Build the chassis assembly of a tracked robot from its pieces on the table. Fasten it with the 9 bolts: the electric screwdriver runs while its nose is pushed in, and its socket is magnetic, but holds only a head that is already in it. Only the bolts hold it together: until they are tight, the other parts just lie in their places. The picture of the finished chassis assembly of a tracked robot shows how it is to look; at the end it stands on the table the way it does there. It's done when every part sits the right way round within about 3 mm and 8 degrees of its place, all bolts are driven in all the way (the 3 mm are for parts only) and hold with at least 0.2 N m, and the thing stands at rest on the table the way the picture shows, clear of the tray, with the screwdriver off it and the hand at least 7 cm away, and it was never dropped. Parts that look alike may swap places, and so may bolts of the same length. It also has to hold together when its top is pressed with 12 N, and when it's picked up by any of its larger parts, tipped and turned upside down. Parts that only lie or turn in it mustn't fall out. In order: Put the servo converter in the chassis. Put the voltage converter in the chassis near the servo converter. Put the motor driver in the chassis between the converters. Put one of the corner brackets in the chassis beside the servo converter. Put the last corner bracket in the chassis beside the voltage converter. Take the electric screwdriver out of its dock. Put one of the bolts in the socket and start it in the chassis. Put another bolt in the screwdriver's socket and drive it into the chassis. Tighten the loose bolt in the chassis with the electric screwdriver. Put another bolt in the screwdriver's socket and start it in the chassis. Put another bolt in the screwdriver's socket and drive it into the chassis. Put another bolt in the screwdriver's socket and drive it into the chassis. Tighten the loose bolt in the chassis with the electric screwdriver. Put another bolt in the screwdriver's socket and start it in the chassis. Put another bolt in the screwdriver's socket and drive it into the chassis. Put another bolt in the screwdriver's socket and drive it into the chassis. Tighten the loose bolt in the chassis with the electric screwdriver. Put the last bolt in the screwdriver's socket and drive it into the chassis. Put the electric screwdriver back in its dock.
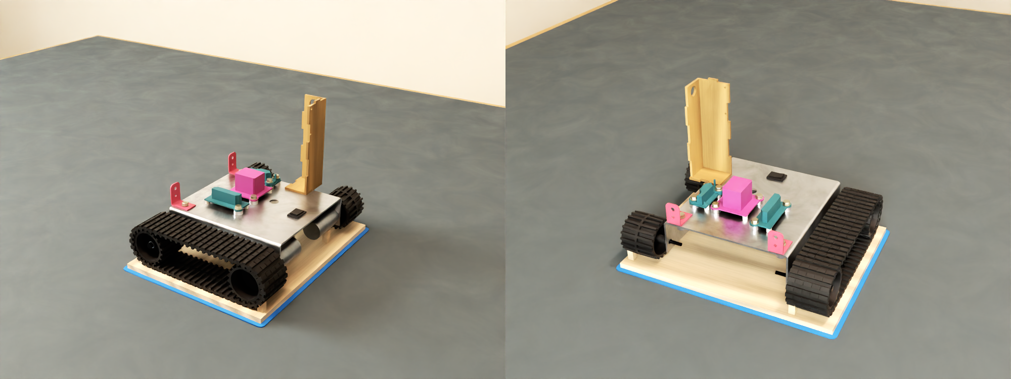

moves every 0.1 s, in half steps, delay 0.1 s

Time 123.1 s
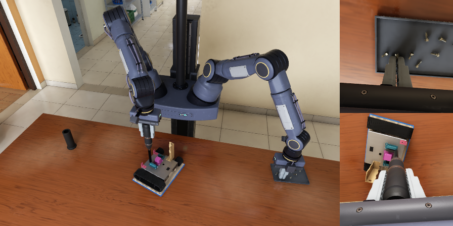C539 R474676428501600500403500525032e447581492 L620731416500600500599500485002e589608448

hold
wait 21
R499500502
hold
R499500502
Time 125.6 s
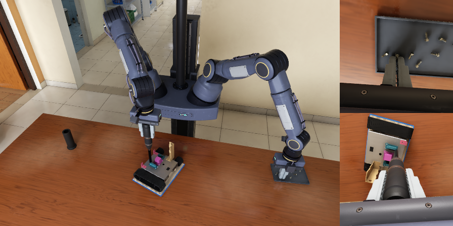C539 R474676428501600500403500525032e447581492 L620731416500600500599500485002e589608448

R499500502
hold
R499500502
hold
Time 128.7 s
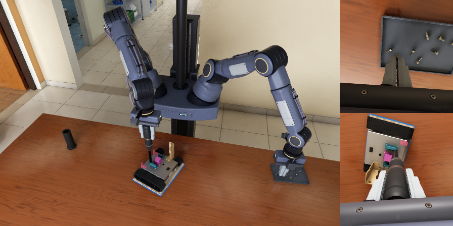C539 R474678428500600500403500525032e447581491 L617726416495600500600505494002e588604451

L417472513507444527500
L407478515510440531500
R499504504 L401484516514438532500
R499496504 L399492517518438532500
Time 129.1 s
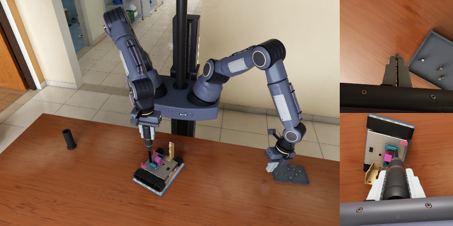C539 R474678428501600500403501525032e447581491 L600721419477597500591522534002e585599453

R497488505 L397496516523438533500
R497480505 L399498515525440533500
R497468505 L399498517527442532500
R499458504 L400498519531442532500
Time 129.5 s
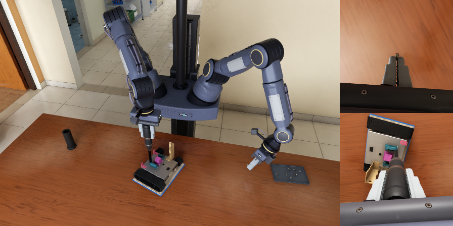C539 R474676428501600500403501525032e446580493 L579721421455589500561530573002e584600452

R500458502 L399498517535444532500e485516481
R500466500 L399500515539448532500
R500474498 L403502514538452530500
L417502513533460527500
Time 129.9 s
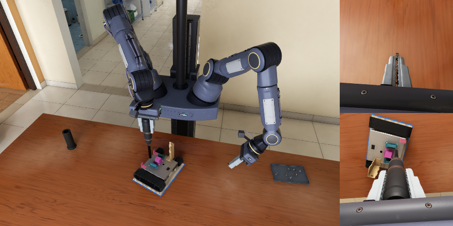C539 R474668428501600500403500525032e446579495 L557721425436577500520517596002e581603448

L436500510528470520500
R499496504 L457496509520480514500
L472494505510490508500
L486492501503496503500
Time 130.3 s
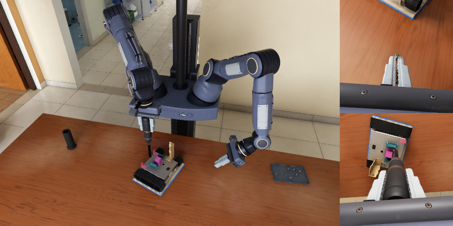C539 R474667428501600500403500525032e446579496 L546721426427568500500500600002e580606446

L492492502
hold
L499498502
hold
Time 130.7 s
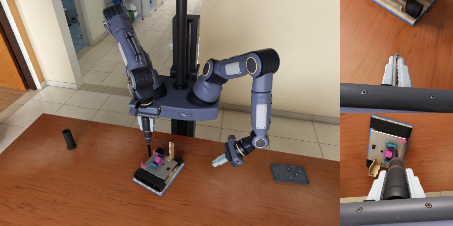C539 R474667428501600500403500525032e446579496 L544720426426567500499499600002e580605446

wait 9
R504490501500498498500
R511480501499494496500
R521462501500490492500
R529448501499484486500
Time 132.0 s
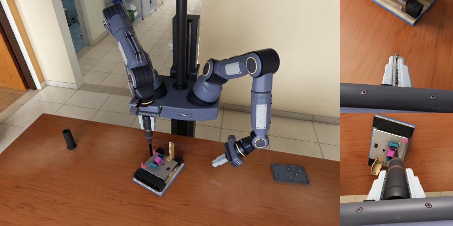C539 R476664428503600500402503521032e446578496 L544720426426567500499499600002e580605446

R539438499498480482500
R547434499497476480500
R556448500497474480500
R564466500495474479500
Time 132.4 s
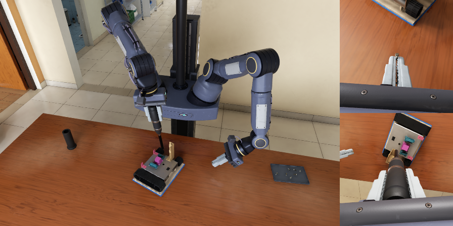C539 R486652427517599500402517505032e444578497 L544720426426567500499499600002e580605446

R572484499494476477500
R576500500494476477500
R574522500493476479500
R570540499491476480500
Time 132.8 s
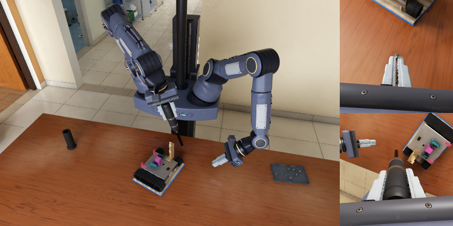C539 R501652427532595500406531487032e445580493 L544720426426567500499499600002e580605446

R562558499490476478500
R553572499490476478500
R544574501491480482500
R533560502492484485500
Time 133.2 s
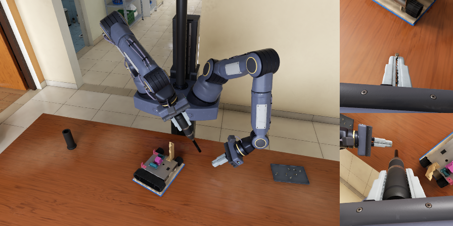C539 R513666426545589501415543470032e444586486 L544720426426567500499499600002e580605446

R523542502493490489500
R513528503496494493500
R509516502
R505510503
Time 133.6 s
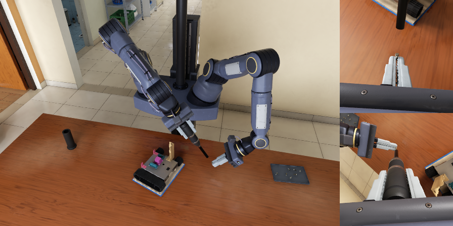C539 R517674426550587501419547464032e444590481 L544720426426567500499499600002e580605446

hold
hold
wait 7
L499496502
L493490504
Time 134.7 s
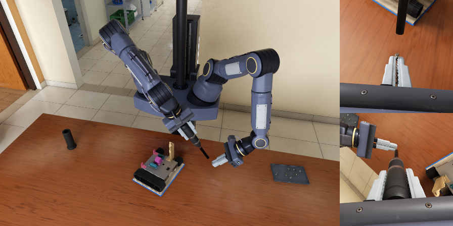C539 R518674426550587501419547464032e444590481 L544720426426567500499499600002e580605446

L488482503
L484476502
L486474501
L486478503
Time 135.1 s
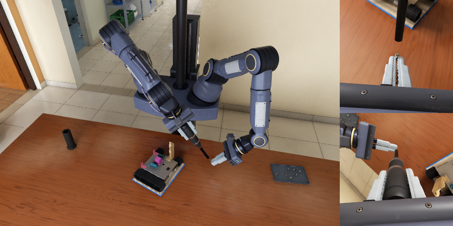C539 R518674426550587501419547464032e444590481 L542717426426568500499499600002e579602448

L490480502
L490484502
L494486501
L494492501
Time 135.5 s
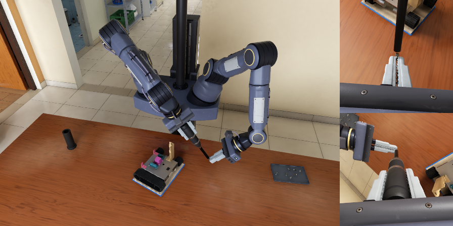C539 R518674426550587501419547464032e444590481 L540713426426568500499499600002e578599450

L496494501
L497496503
R499496502500502498500
R499498502506510499500 L499496502
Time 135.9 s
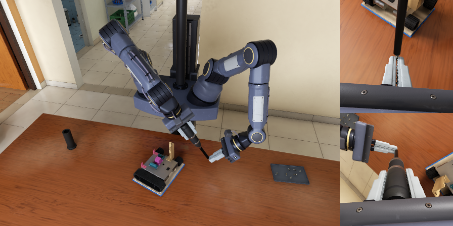C539 R518674426550587501419547464032e444590481 L540712426426568500499499600002e578598451

R499498502513522501500
R499498502521534501500 L499496502
R499498502525544500500 L497496503
R501498504527550500500
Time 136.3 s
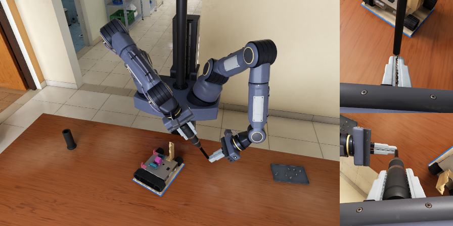C539 R518674426550587501414549484032e446589482 L540712426426568500499499600002e578598451

R501498504531554500500
R501498504531554500500 L496496501
R500500502531554499500
R500500502531556499500
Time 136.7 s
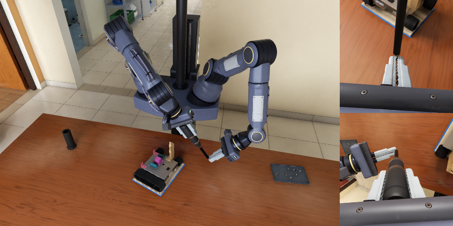C539 R518674426550587501416547528032e450587484 L540712426426568500499499600001e577598451

R500498502531554499500
R501498504529550501500 L497494503
R501498504525544500500
R501500504518536500500
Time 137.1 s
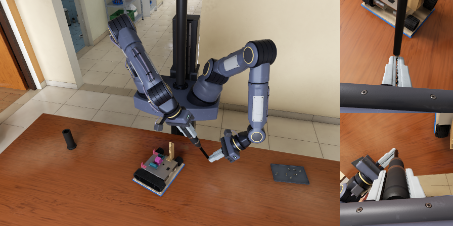C539 R518674426550587501434537565032e453585485 L540712426427568500499499600002e577598451

R499500502514526499500 L497494503
hold
hold
hold
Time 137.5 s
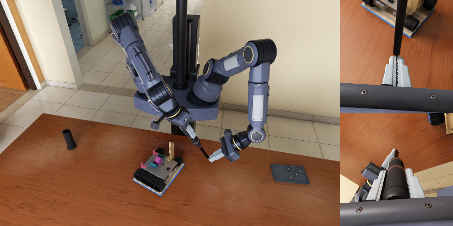C539 R518674426550586501445531578032e454585485 L540712426427568500499499600001e577598451

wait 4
R500500502500500500500
hold
hold
hold
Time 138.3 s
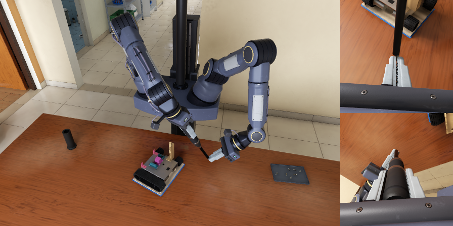C539 R518674426550587501445531578032e454585485 L540712426427568500499499600001e577598451

L499498502
L499500502
L500502502
hold
L500500502
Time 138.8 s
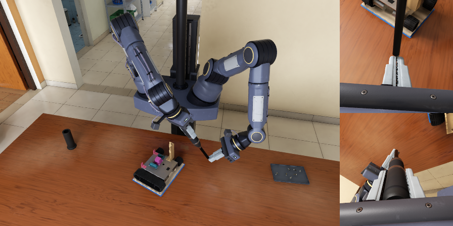C539 R518674426550587501445531578032e455585485 L540712426426567500499499600001e578598451

hold
hold
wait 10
L500500500
L502502500
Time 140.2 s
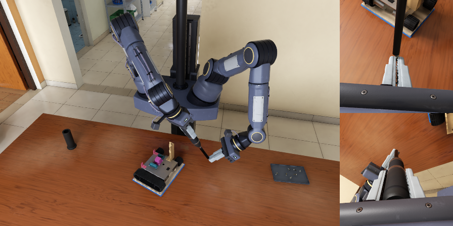C539 R518674426550587501445531578032e455585485 L540712426426567500499499600002e578599450

L500500500
hold
L497496503
R499498504498498500500 L497496503
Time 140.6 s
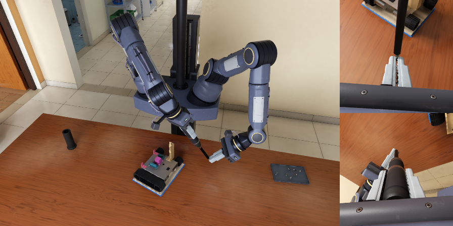C539 R518674426550587501445531578032e455585485 L540713426426567500499499600002e578599450

R499498502494492500500
R499496502489482499500 L499496502
R496496501483468498500 L499496502
R499496502475458500500
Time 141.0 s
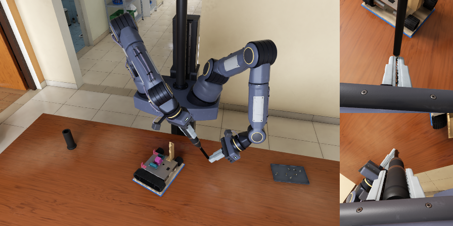C539 R518674426550587501436537567032e453586485 L540712426426567500499499600002e578598451

R499498502471452501500
R499496504471448499500
R499498502469446500500 L496498501
R499498502469444500500
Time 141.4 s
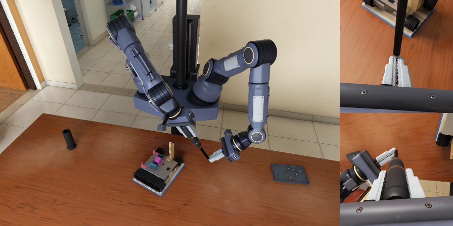C539 R518674426550587500417547531032e450587483 L540712426426568500499499600002e577598451

R499498502469446500500 L498496500
R499498502468446498500
R499498502471450499500 L499496502
R499498502473454499500
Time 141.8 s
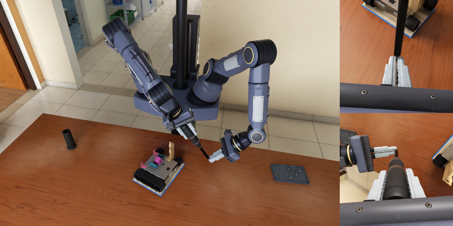C539 R518674426550587501414549487032e446589482 L540712426426568500499499600002e577598451

R499498502479464499500
R499498502485474500500 L497496503
R499498502492486500500
L499496502
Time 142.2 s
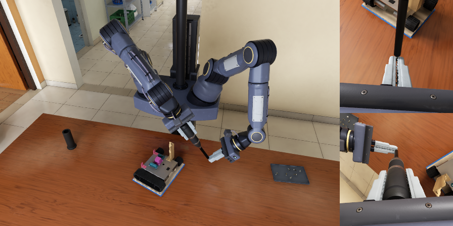C539 R518674426550587501419547465032e444590481 L539712426426568500499499600002e577598451

hold
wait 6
R499498502500502500500
R499496502504508499500
R499496502508516500500
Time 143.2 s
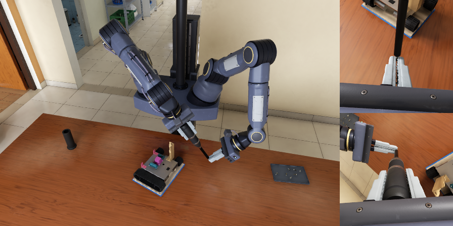C539 R518674426550587501419547466032e444590481 L539712426426568500499499600002e577598451

R500496502516530500500
R500496502523540500500
R500498502527546500500
R499498502527548500500
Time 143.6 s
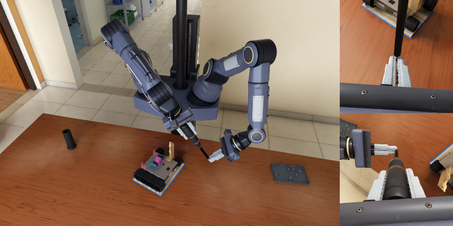C539 R518674426550587501414550492032e447589482 L539712426426567500499499600002e577598451

R499498502527548500500
R499496502527548500500
R499496502527548500500
R499496502527548500500
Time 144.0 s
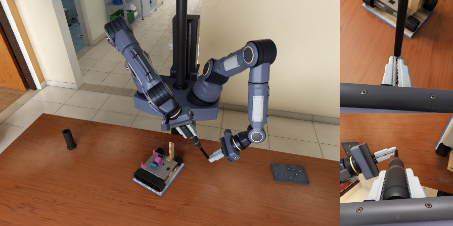C539 R518674426550587501418547531032e450587484 L539712426426567500499499600002e577598451

R499496502525546500500
R499496502525544500500
R499496502523540500500
R498496500521536501500 L499498502
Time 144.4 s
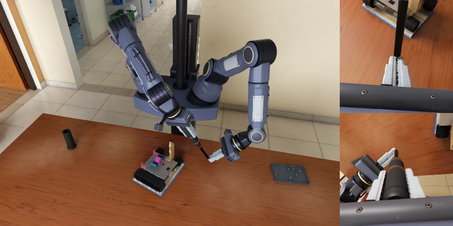C539 R518674426550587501434538564032e453586485 L539712426426567500499499600002e577598451

R499496502515526500500
R499498502508516500500
L497496503
R498496500500502500500
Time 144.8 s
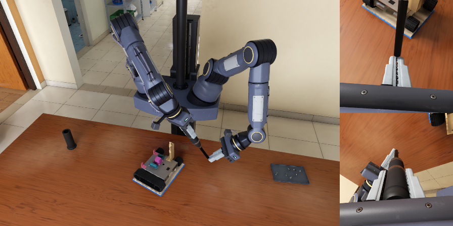C539 R518674426550587501445531578032e455585485 L539712426426567500499499600001e577598451

L499498502
R499496502
hold
hold
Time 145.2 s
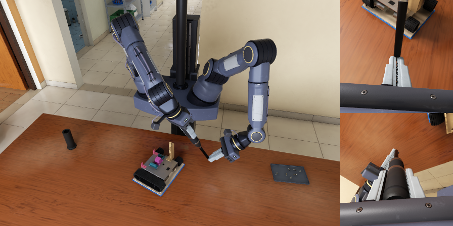C539 R518674426550587501445531578032e455585485 L539711426426567500499499600001e577598451

hold
hold
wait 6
L499500502500500500514
L499500502500500500508
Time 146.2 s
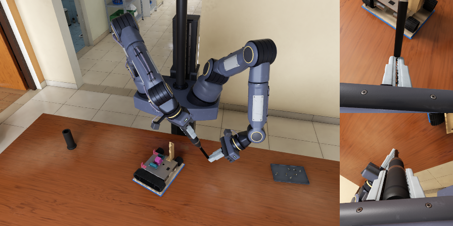C539 R518674426550587501445531578032e455585485 L539711426426567500499499600002e577598451

hold
hold
hold
hold
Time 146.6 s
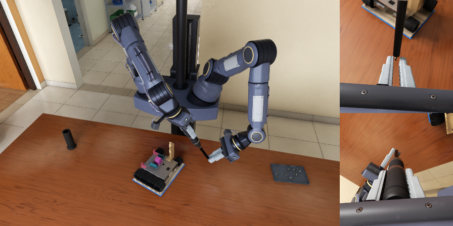C539 R518674425550587500445531578032e455585485 L539712426426567500499499600009e577598451

hold
R495490503 L502494501
R490482502 L507492502
R484476502 L511490503498502499500
R482478502500498500500 L515490502496504499500
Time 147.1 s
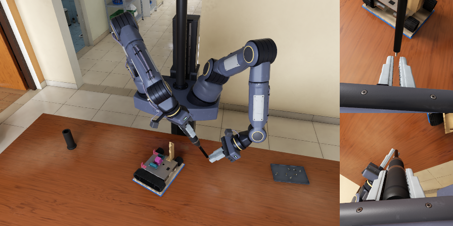C539 R516671425550587500445531578032e454584487 L541711426426568500499500600009e578597452

R475482500497494505500 L523494500487512497500
R468486498492488510500 L532500498478522493500
R456488497490480517500 L547504499465536490500
R443490496487474522500 L562508499453546487500
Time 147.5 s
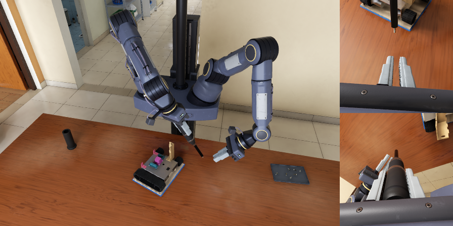C539 R510669425543590501437530572032e453583488 L547711425429570500515514598009e580597453

R435490494488470526500 L574510498447556484500
R435490494488468528500 L575510496446560483500
R430492493489466530500 L579510495446564483500
R433494494490466527500 L578512497451566484500
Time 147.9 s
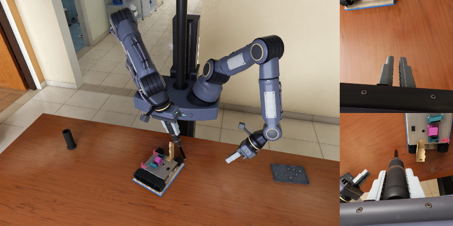C539 R497668423524597501418520553032e454582490 L563713424437578500555544571009e586597456

R435496494492468527500 L578512497452566483500
R435498494494468526500 L577512495452568483500e522508505
R445502495498472523500 L580510497455570484500
R460504496498478517500 L576510498459570484500
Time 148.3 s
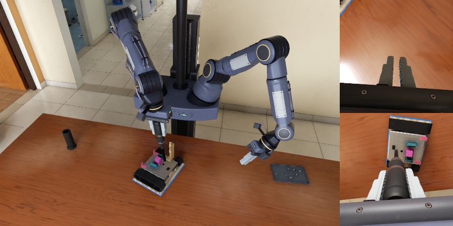C539 R484668421506600500405506532032e454581490 L580716423447585501583552520009e592599457

R473514499499486513500 L578512497459572484500
R484524502500492506500 L579510495459574484500
R495528503 L579510495463574484500
R497524503 L580510497465576484500
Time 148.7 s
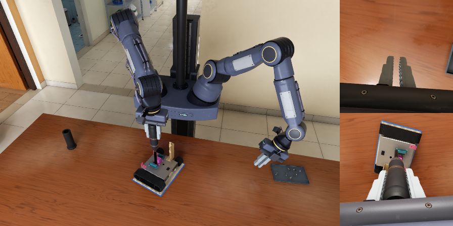C539 R481672421500600500403500525032e454583488 L596718422457590502583540461009e598601459

R499512502 L578510497469576485500
L580510497469576485500
L579512495471578484500
R499496502 L575512496476578485500
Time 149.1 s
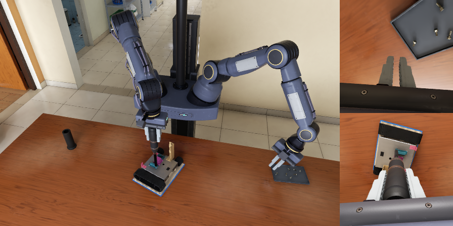C539 R481674421500600500403500525032e454583488 L612721421468595503552520417009e604605461

L577510495478580485500e520524499
L576510498480578484500
L563508497483568488500
L553508499487558491500
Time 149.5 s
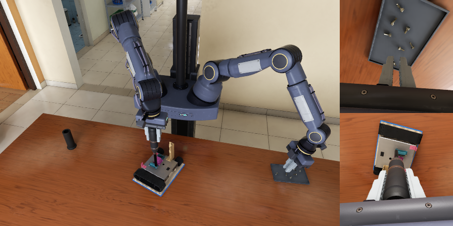C539 R480674421501600500403500525032e454583488 L628723419479598504501504400009e608610462

L537510499492540492500
L523514500495524495500
L509516502498512499500
L502516501
